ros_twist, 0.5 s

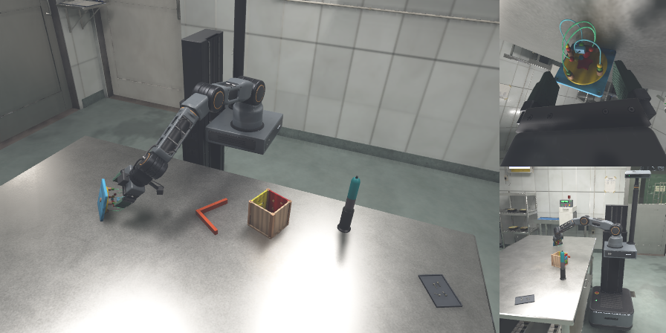R -175 -635 89, -71 -14 -69, 55 -73 -41, 90. Base. Camera 568 -1441 872, -27 80 -54, 94 35 5

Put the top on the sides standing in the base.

twist: {linear: {x: -0.047, y: -0.008, z: -0.043}, angular: {x: 0.00, y: 0.02, z: -0.01}}
gripper: {position: 0.090}
cmd_vel: {linear: {x: 0.000, y: 0.000}, angular: {z: 0.000}}
